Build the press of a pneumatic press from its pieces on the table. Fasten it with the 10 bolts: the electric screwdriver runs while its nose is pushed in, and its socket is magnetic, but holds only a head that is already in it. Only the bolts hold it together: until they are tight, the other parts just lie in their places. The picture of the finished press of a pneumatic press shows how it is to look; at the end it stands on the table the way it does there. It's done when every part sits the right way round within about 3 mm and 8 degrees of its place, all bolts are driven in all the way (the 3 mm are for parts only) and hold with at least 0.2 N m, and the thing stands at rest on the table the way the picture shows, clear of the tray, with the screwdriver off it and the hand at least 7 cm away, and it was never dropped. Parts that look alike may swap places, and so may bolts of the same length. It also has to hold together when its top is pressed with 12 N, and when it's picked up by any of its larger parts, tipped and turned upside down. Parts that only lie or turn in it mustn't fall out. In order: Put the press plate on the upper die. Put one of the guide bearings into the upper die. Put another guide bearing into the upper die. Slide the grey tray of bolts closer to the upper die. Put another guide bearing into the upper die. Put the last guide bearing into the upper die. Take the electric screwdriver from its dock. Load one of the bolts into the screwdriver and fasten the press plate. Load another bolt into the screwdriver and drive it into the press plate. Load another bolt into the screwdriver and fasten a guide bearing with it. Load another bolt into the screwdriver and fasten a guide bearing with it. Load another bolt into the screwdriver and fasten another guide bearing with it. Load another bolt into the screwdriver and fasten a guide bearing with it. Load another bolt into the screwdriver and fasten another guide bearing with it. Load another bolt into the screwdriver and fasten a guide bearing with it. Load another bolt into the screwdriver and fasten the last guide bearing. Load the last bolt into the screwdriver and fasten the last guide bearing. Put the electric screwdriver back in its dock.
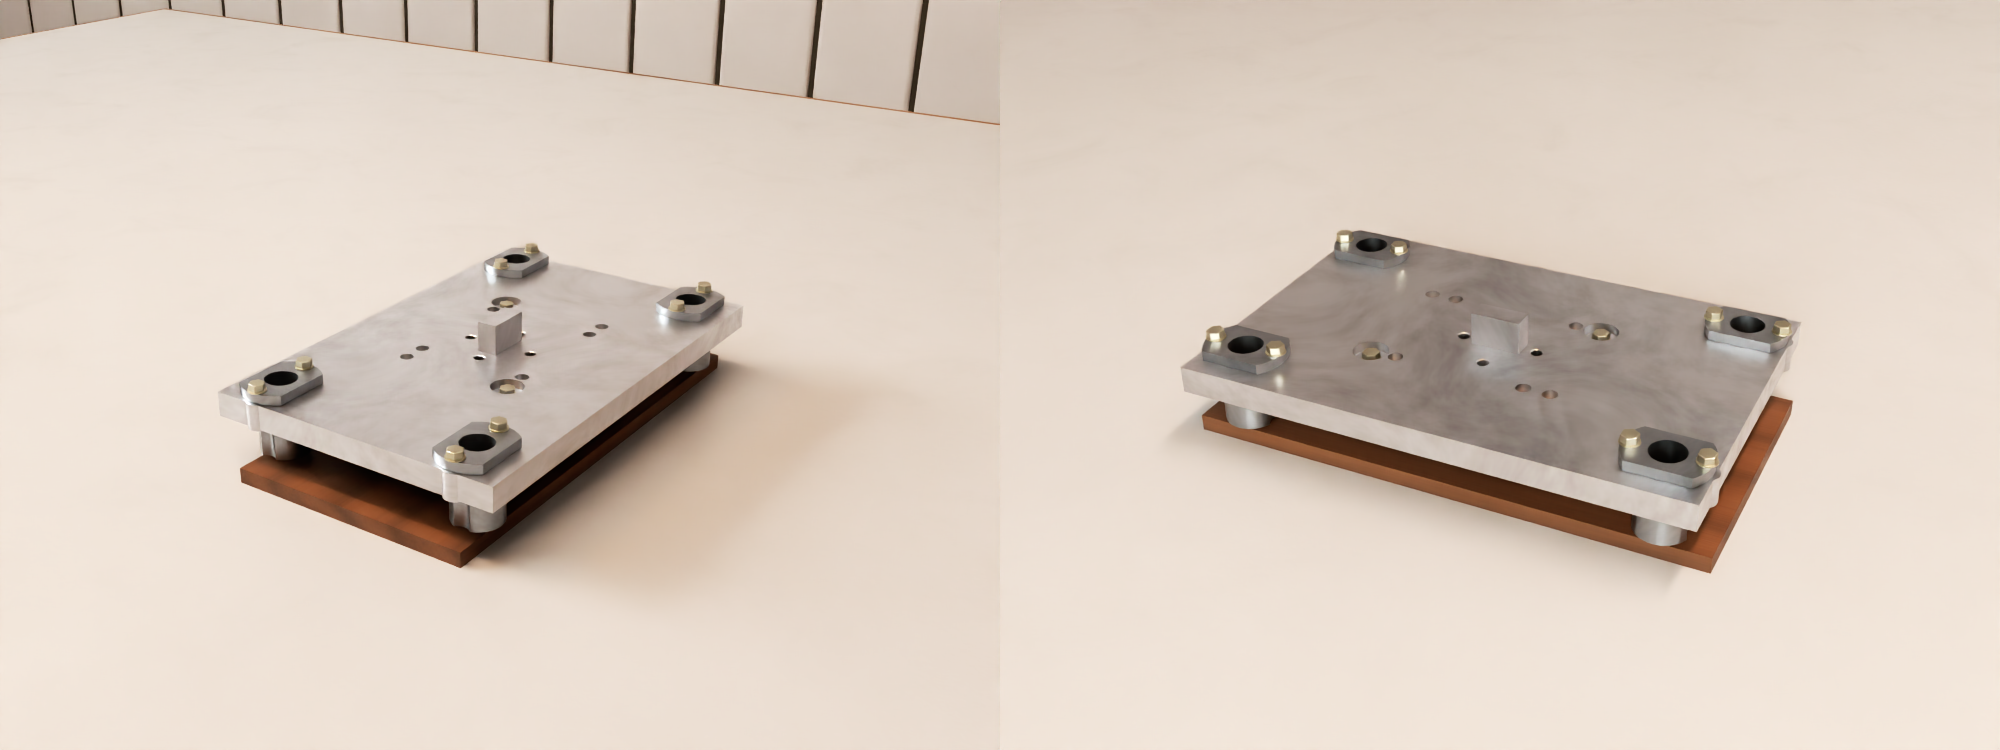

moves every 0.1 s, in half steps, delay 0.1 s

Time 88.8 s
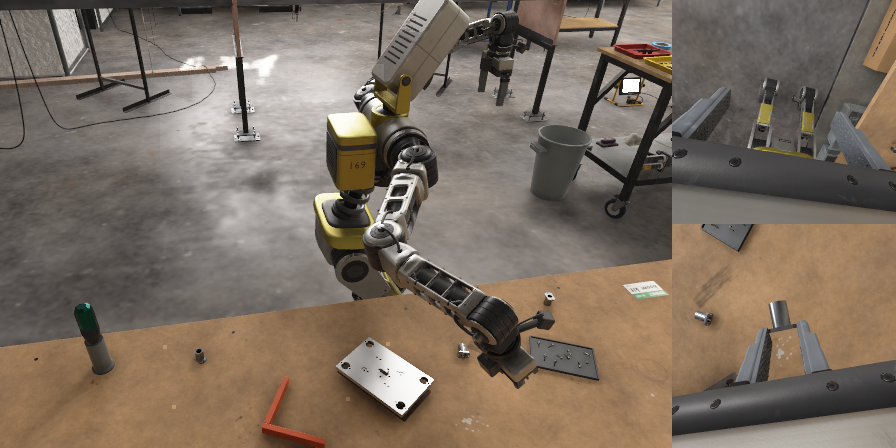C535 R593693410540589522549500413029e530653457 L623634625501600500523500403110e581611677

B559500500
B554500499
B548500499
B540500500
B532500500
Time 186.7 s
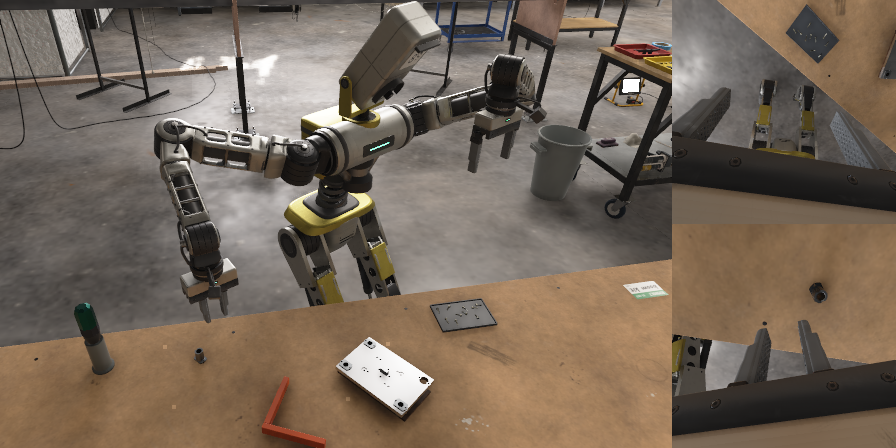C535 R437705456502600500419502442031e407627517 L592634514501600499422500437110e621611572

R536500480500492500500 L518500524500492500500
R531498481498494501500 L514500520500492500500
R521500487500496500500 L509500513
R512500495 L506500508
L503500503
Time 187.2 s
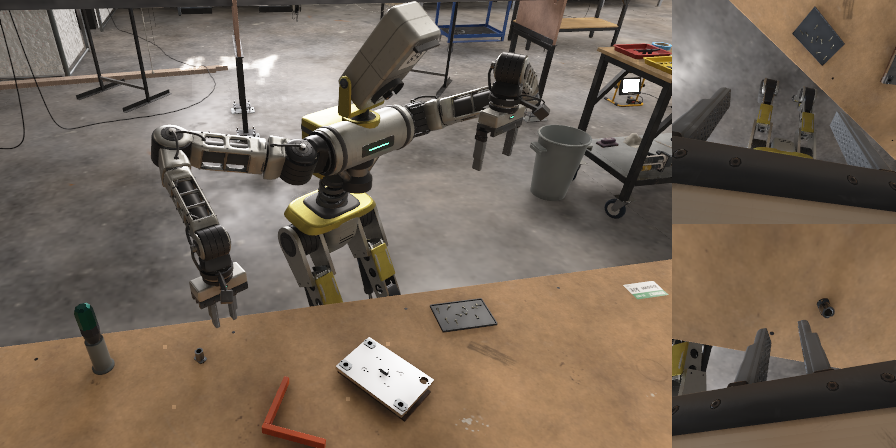C535 R443705452502600500422501438031e408628511 L595634518501600499425500434110e624612576

hold
hold
hold
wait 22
R495504497498510501500
R486508496496526501505
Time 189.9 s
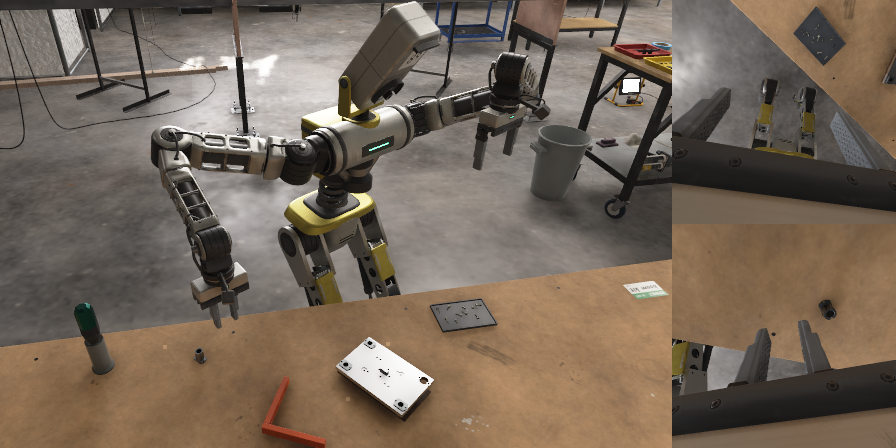C535 R443705452502600500420501440031e408628511 L595634518501600499425500434110e624612576

R476514494493544501500
R468518490491558502500
R464522489490566501500
R464522489487570500500e498500513
R465520490487568500500
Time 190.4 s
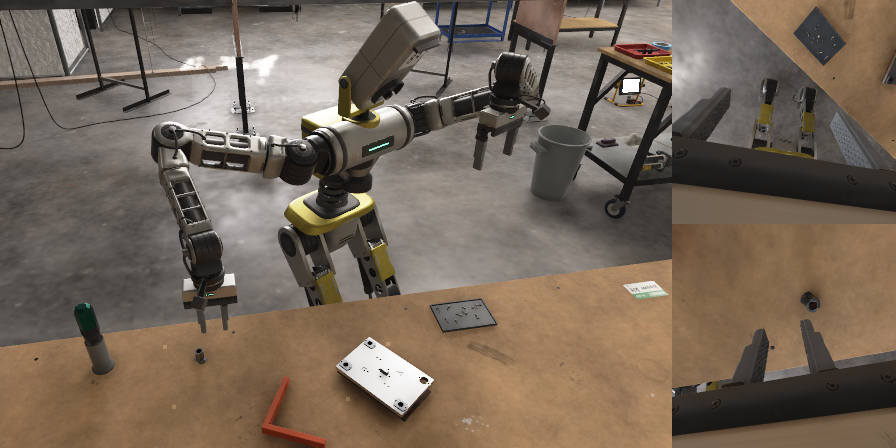C535 R435710449498600492401498489036e408627514 L596634518501600499425500434110e624612576

R468518490489564499500
R472516492492552499500
R478512493492540499500
R485510495494530500500
R489508496496522498500
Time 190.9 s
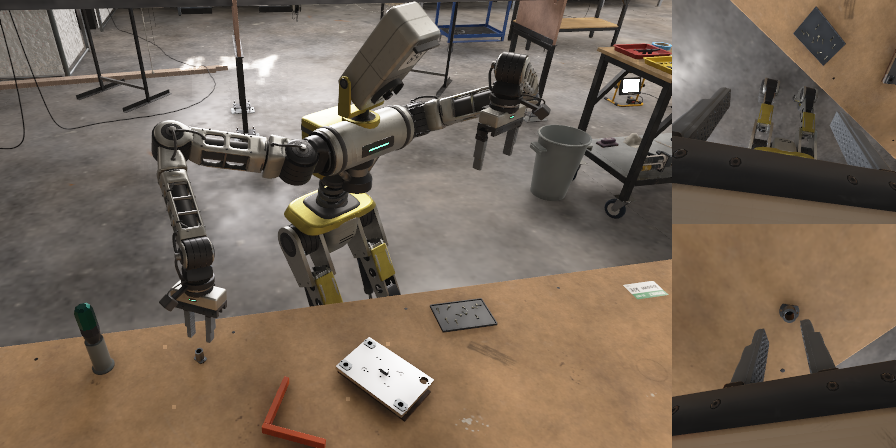C535 R429714447494599485405499531036e408626515 L595634518501600499425500434110e624612576

R492506497497514500500
R493504498497510500500
R497502500497506500500
hold
hold
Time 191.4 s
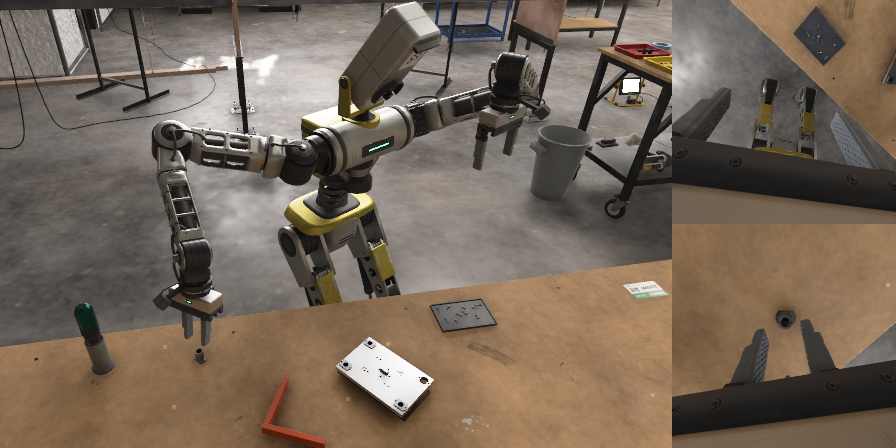C535 R427715447493598483409501541036e408626515 L595634518501600499425500434110e624612576

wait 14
R500502500498502501500
R500506500494506505500
R499510498487508509500e498504504
R499514498479512513500
R499516498476514515500
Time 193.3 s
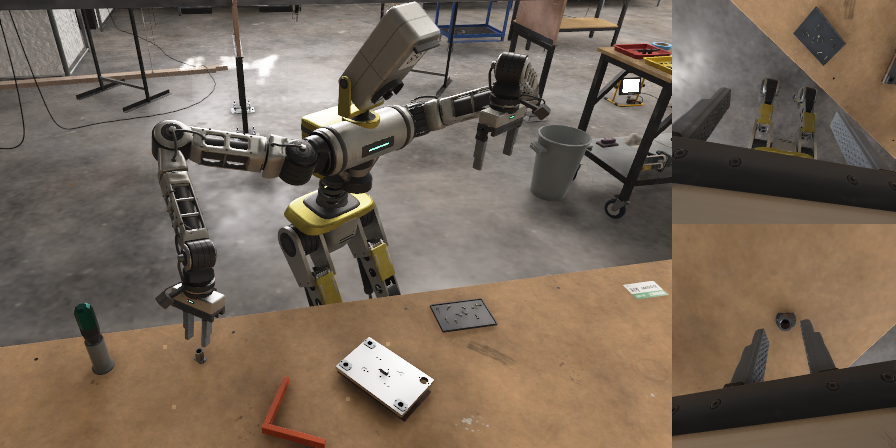C535 R427717447488597477411499545036e408627515 L595634518501600499425500434110e624612576

R500516500476514515500
R500516497475514514500
R499516498473514515500
R499516498475514514500
R500518497482510510500
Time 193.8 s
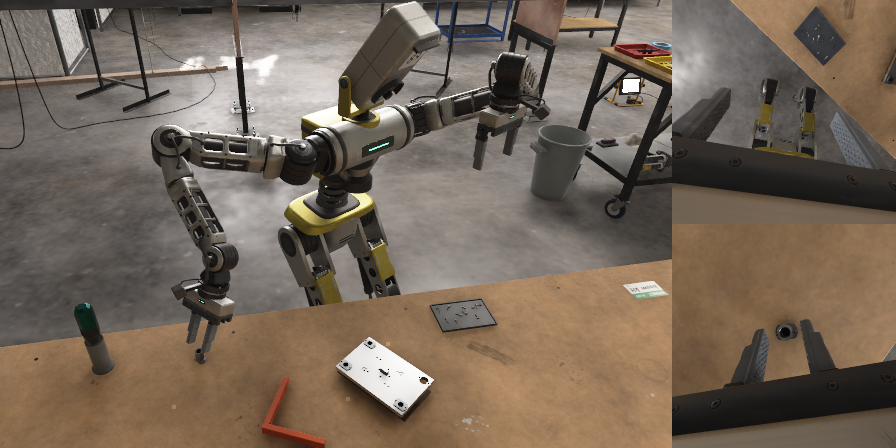C535 R427721447471586459418499557036e407631514 L595634518501600499425500434110e624612576

R499520498490506506500
R500520500
R500520500498500501500
R500518500
R500512500
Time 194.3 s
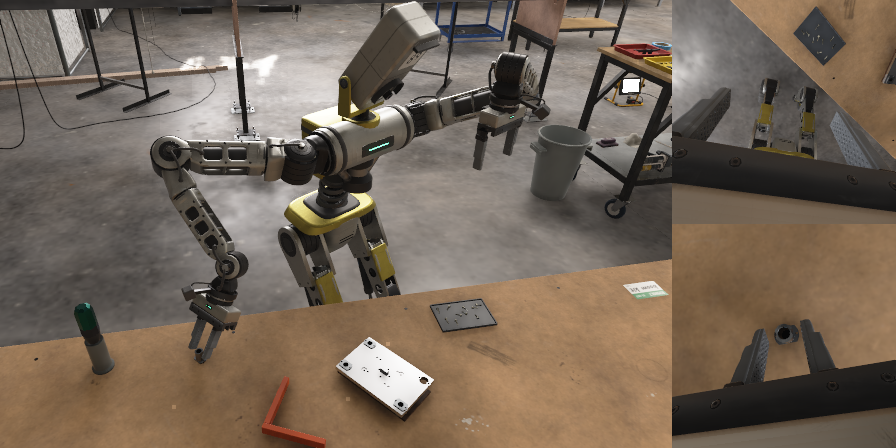C535 R427727446466582454420500560036e407634510 L595634518501600499425500434110e624612576

hold
R500502500
R500500500500500500464
hold
hold
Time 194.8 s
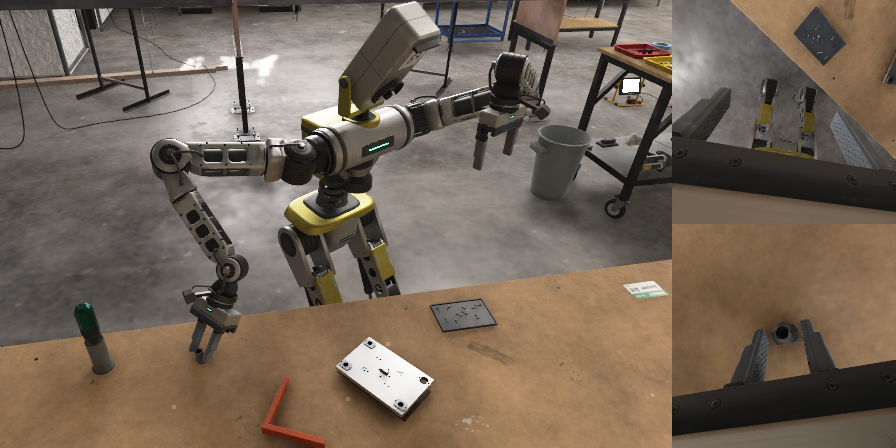C535 R427728446466582454420500560018e408635510 L595634518501600499425500434110e624612576

hold
R500500500
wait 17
R500494500
R500478500
R500470500505496503500
R498474501513492510500
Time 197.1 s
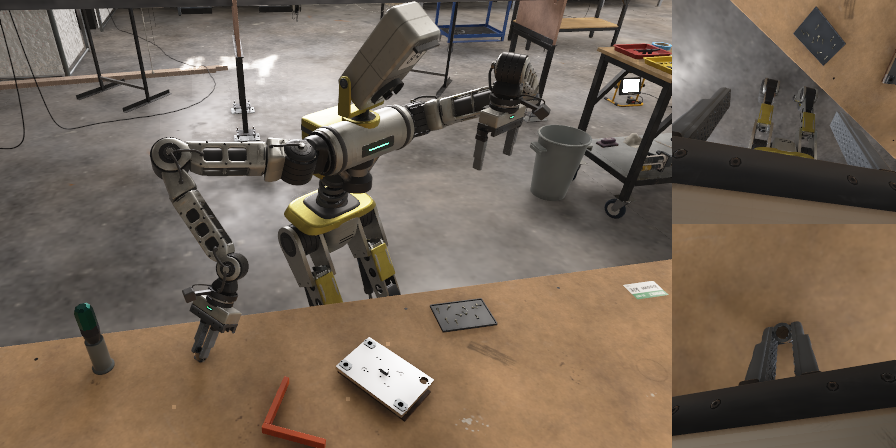C535 R427725446466582454420500560017e407633511 L595634518501600499425500434110e624612576

R500482500524484519500e506492482
R500488500537474528500
R497492500547468533500
R497494500551464532500
R500494500553464531500
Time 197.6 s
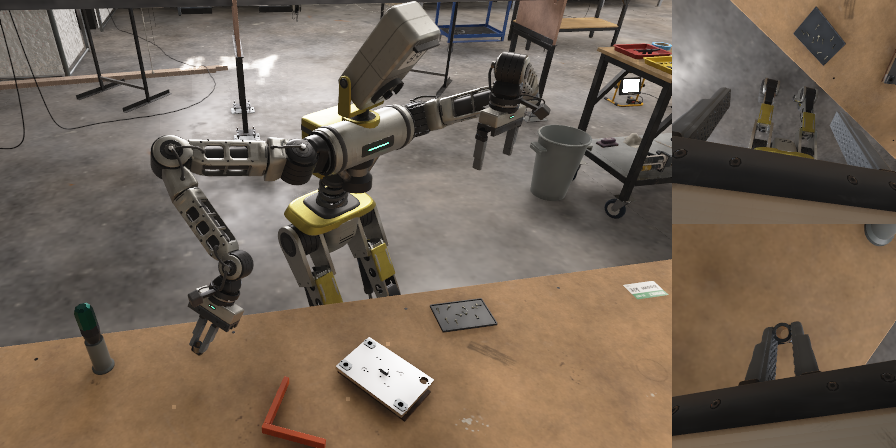C535 R426721446455585472413466536017e411631501 L595634518501600499425500434110e624612576

R498494501555466527500
R500496500558466524500
R500498500559466520500
R500500500560466517500
R498502501561468513500
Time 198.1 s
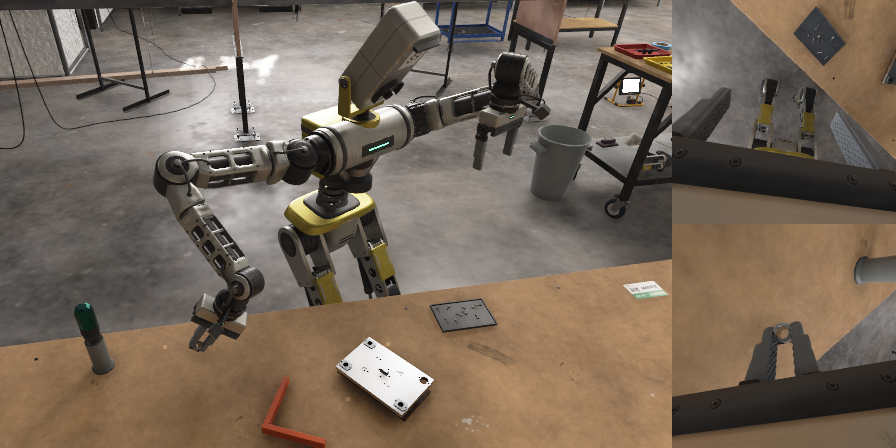C535 R426720447441581499421442482017e417636488 L595634518501600499425500434110e624612576

R500504500563468509500
R501506502563470506500
R501508502566472504500
R502510499565474499500
R502510499563476496500
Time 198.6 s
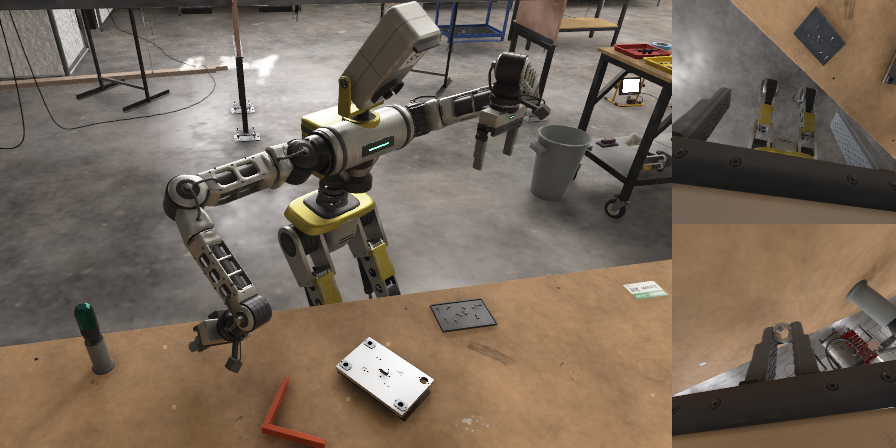C535 R426722447433569527436464432017e425646477 L595634518501600499425500434110e624612576

R501510502557478496500
R501510502547482497500
R502514499530488498500
R502518499516494500500
R500522500
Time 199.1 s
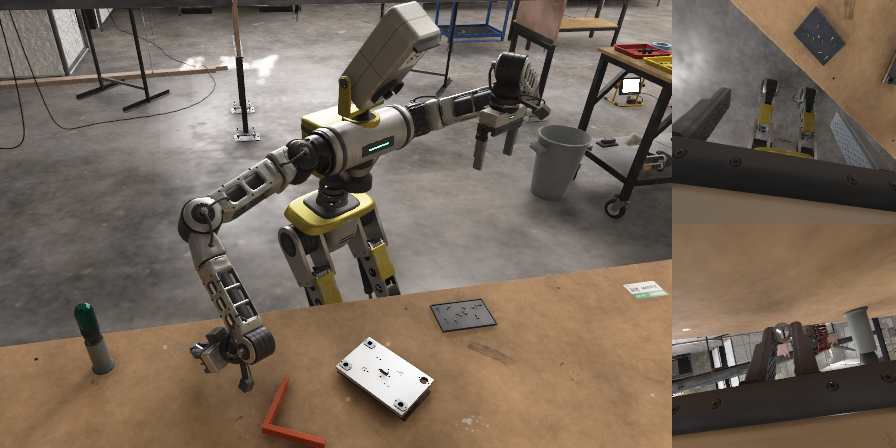C535 R427725447429556543447498415017e432653472 L595634518501600499425500434110e624612576

R498522501502500499500
R498518501
R500512500
hold
hold
